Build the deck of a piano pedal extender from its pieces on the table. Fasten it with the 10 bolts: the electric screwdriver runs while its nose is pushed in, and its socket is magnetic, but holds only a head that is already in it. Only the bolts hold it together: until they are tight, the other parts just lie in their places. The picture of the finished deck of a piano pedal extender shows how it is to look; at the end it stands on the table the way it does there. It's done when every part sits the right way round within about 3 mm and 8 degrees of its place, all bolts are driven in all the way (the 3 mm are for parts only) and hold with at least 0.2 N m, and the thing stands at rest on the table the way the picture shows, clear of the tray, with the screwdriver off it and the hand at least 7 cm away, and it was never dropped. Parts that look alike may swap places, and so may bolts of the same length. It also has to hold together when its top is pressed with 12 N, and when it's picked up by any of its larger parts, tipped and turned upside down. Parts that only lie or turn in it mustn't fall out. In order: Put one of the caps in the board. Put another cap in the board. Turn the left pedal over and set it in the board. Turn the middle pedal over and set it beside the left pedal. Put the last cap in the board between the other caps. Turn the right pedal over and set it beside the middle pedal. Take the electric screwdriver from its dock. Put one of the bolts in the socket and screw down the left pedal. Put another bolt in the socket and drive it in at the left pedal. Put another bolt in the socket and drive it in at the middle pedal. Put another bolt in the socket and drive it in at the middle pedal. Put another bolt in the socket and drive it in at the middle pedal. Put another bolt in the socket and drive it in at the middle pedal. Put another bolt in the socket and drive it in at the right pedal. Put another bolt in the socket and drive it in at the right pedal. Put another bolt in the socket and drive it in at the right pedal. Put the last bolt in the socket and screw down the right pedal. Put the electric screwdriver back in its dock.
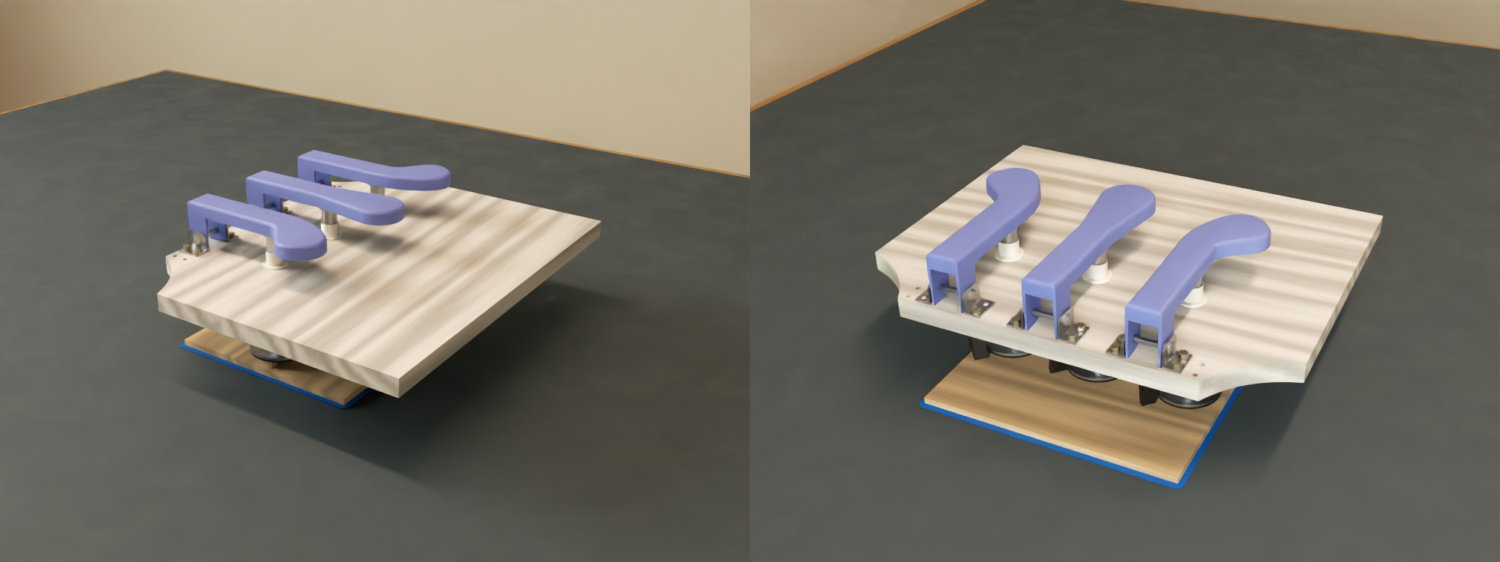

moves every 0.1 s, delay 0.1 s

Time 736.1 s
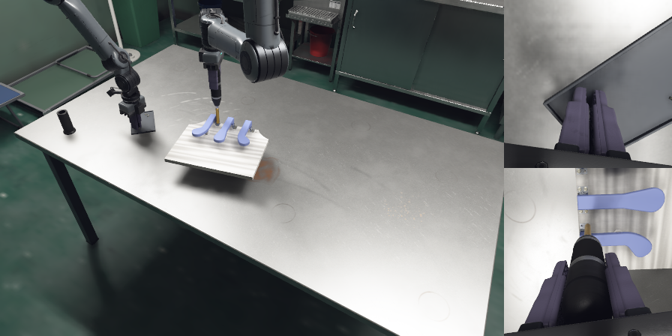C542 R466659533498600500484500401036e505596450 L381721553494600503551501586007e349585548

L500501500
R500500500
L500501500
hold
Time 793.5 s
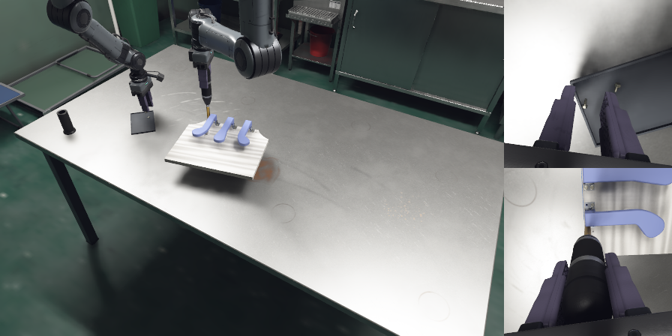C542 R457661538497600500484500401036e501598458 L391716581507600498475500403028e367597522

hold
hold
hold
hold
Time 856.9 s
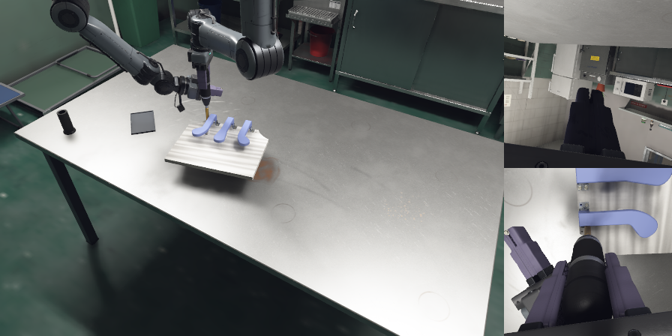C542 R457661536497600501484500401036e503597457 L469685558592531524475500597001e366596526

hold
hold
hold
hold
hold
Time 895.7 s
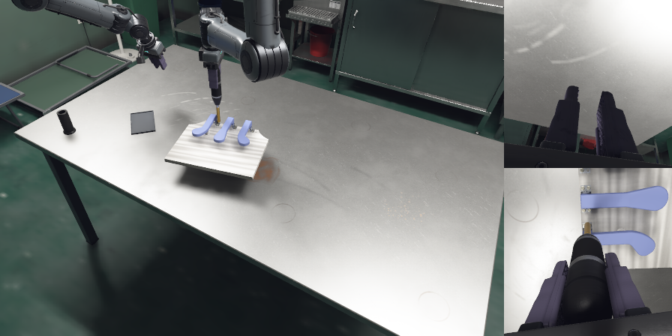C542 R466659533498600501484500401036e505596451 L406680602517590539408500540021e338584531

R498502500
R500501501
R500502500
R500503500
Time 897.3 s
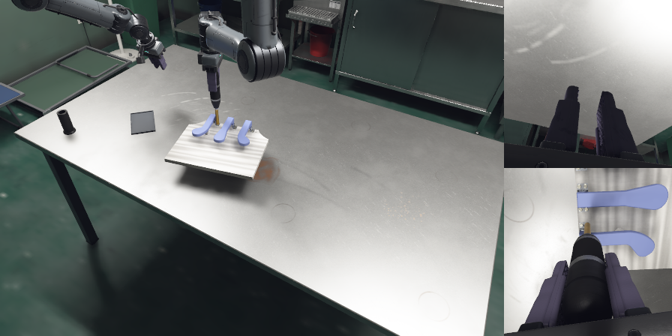C542 R465662533498600500484499401036e503596451 L406680602517590539408500539021e338584531

R500504500
hold
R500503501501500500500
hold
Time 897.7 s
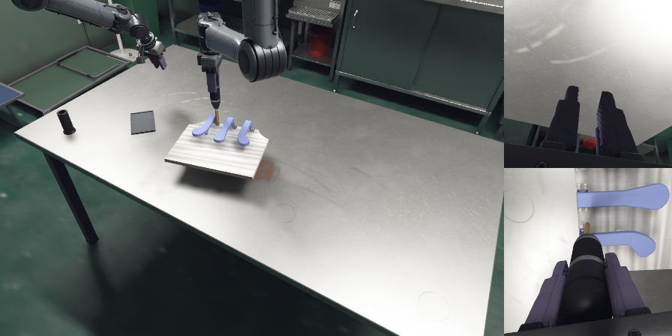C542 R465662533498600500484500401036e504596452 L406680602517590539408500539021e338584531

R500503500
R501504500
hold
hold
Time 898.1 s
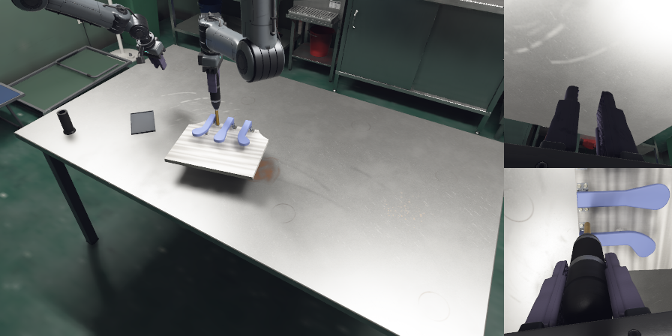C542 R465663533497600500484499401036e503596451 L406680602517590539408500540021e338584531

hold
hold
hold
R501505501
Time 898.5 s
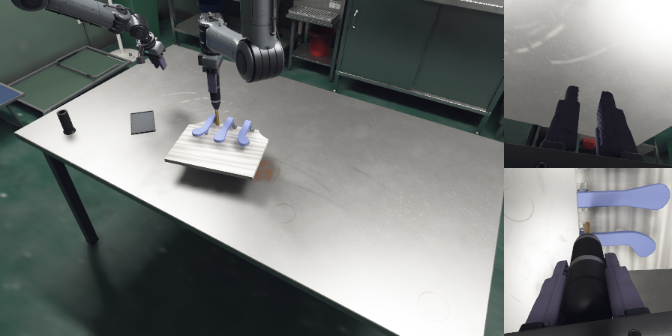C542 R465663533497600500484500401036e503596450 L406680602517590539408500540021e338584531

R501503501
hold
hold
hold
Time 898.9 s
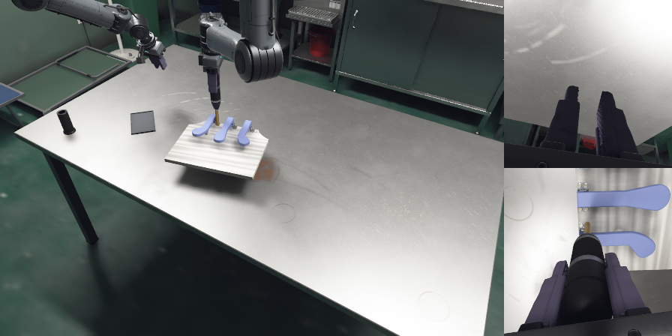C542 R465663533496600500485499401036e502596450 L406680602517590539408500540021e338584531

hold
hold
hold
R501502500
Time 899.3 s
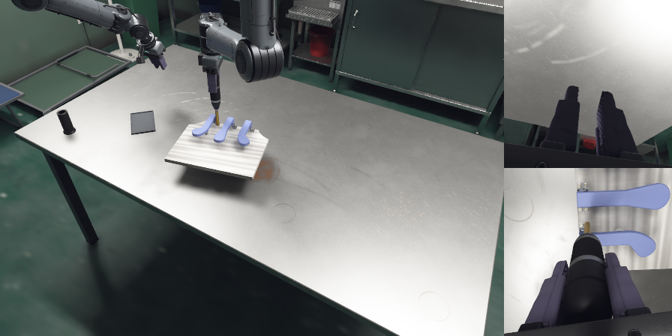C542 R465663533497600500484499401036e502596450 L406680602517590539408500539021e338584531

R500500500
R500499500
R501499501
hold
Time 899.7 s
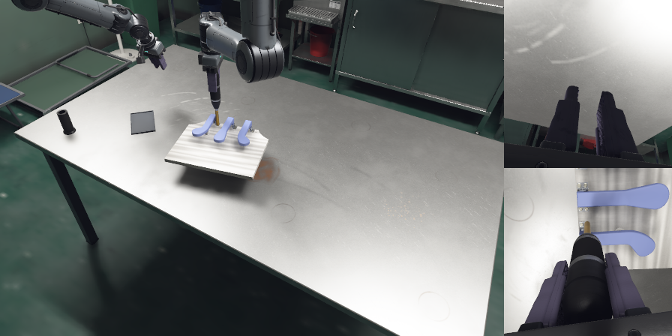C542 R465662533497600500484500401036e503596450 L406680602517590539408500540021e338584531

hold
hold
hold
hold
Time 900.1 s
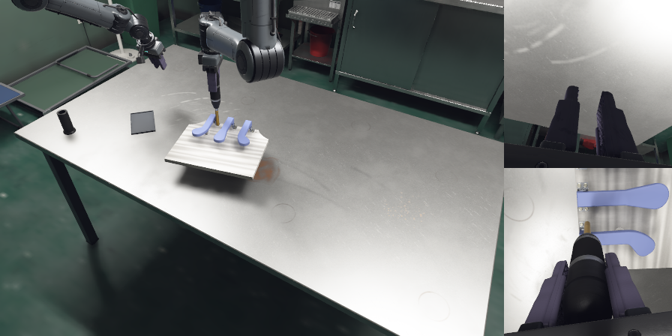C542 R465662533496600500484500401036e503596450 L406680602517590539408500540021e338584531

hold
hold
hold
hold
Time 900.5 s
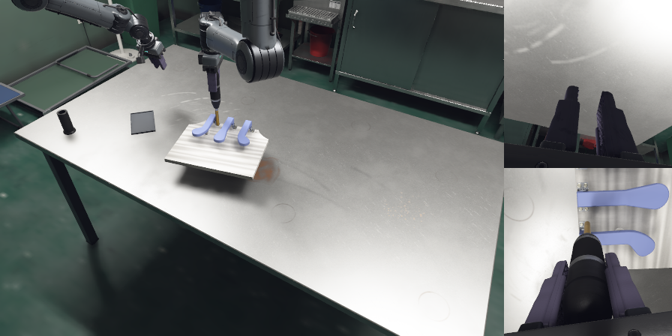C542 R465662533496600500484500401036e503596450 L406680602517590539408500540021e338584531

hold
R500500500
hold
hold
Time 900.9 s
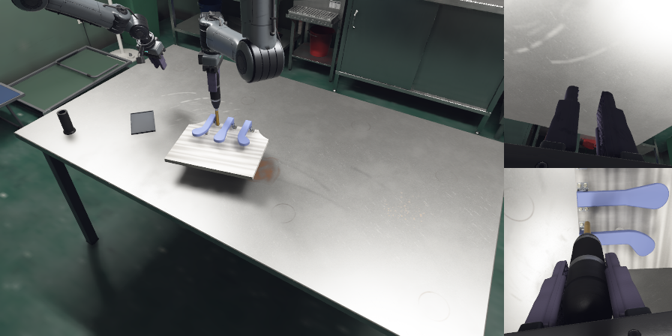C542 R465662533497600500484500401036e503596450 L406680602517590539408500540021e338584531

hold
hold
hold
hold
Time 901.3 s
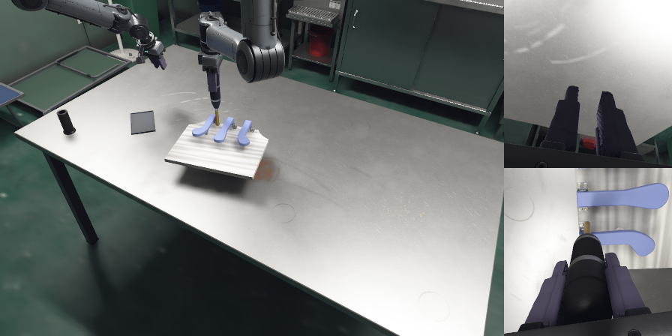C542 R465662533497600500484500401036e503596450 L406680602517590539408500540021e338584531

hold
hold
hold
hold
hold
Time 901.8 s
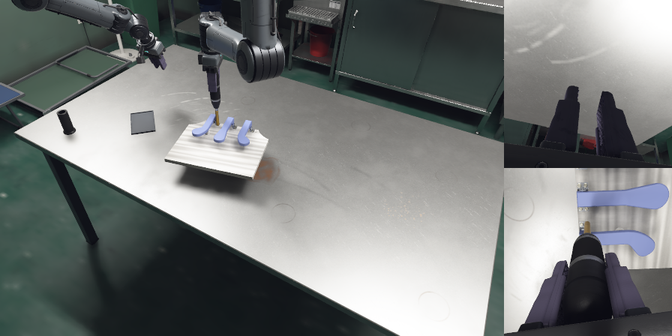C542 R465662533497600500484500401036e503596450 L406680602517590539408500540021e338584531

R501499501
R500498501
R500497501
R500495501
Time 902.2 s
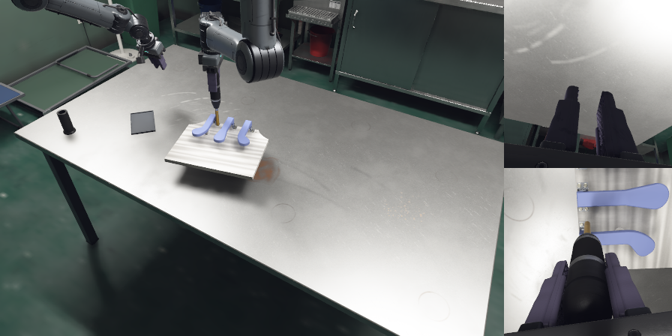C542 R465662533497600501484500401036e503596450 L406680602517590539408500540021e338584531

hold
hold
hold
R501495501
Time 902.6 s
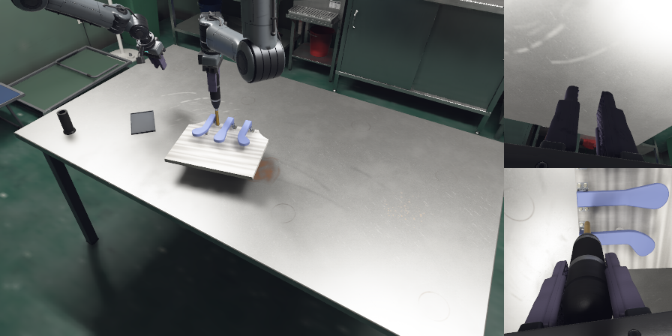C542 R465662533497600501484500401036e503596450 L406680602517590539408500539021e338584531

hold
hold
hold
hold
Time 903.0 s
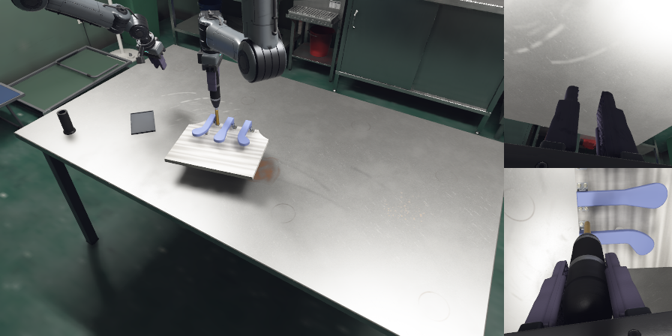C542 R465660533498600501484500401036e505596451 L406680602517590539408500539021e338584531

hold
hold
hold
hold
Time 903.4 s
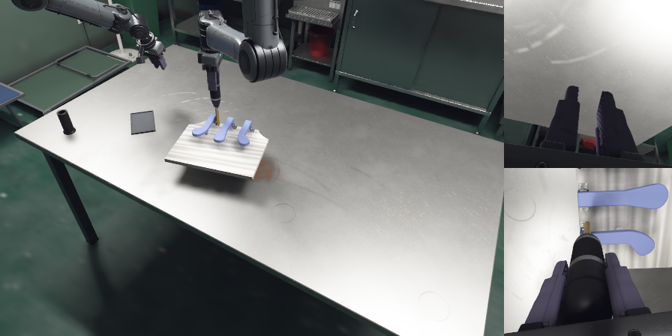C542 R465661533497600501484500401036e504596451 L406680602517590539408500540021e338584531

hold
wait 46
R500492500
R500482500
R501472501
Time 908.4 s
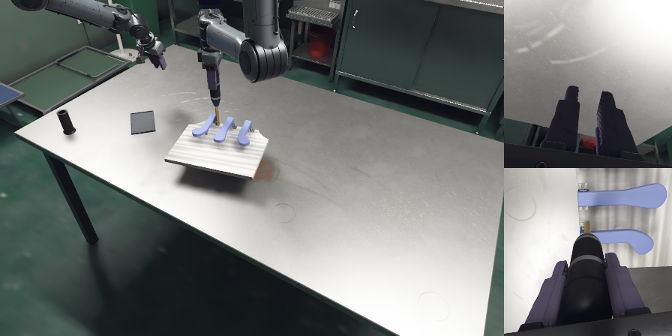C542 R465657533497600501484500401036e506596451 L406680602517590539408500540021e338584531

R500465501e516500511
R500466500
R500473500
R500483500
